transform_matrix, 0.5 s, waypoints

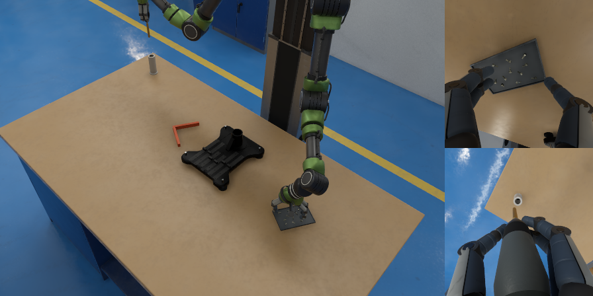R 172 -733 340, -1 1 -100, 77 64 0, 19, tips 0 -24 144, 12 13 146, -12 11 146. L 441 428 52, -13 -1 -99, 53 -85 -6, 84, tips 0 52 146, 12 -49 147, -12 -51 147. Base. Camera 1298 857 1330, -52 -48 -71, -69 72 2
right matrix: -0.642 0.767 -0.005 0.172 0.767 0.642 0.005 -0.733 0.007 -0.001 -1.000 0.340; gripper: 0.019; thumb: 0.000 -0.024 0.144; index: 0.012 0.013 0.146; middle: -0.012 0.011 0.146
left matrix: 0.840 0.527 -0.131 0.441 0.530 -0.848 -0.014 0.428 -0.118 -0.057 -0.991 0.052; gripper: 0.084; thumb: 0.000 0.052 0.146; index: 0.012 -0.049 0.147; middle: -0.012 -0.051 0.147
base: 0.000 0.000 0.000

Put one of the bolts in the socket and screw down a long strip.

right matrix: -0.642 0.767 -0.005 0.172 0.767 0.642 0.005 -0.733 0.007 -0.001 -1.000 0.342; gripper: 0.004; thumb: 0.000 -0.001 0.135; index: 0.012 -0.008 0.135; middle: -0.012 -0.005 0.138
left matrix: 0.748 0.638 -0.184 0.440 0.644 -0.764 -0.032 0.421 -0.161 -0.095 -0.982 0.035; gripper: 0.042; thumb: 0.000 0.029 0.130; index: 0.012 -0.025 0.131; middle: -0.012 -0.028 0.131
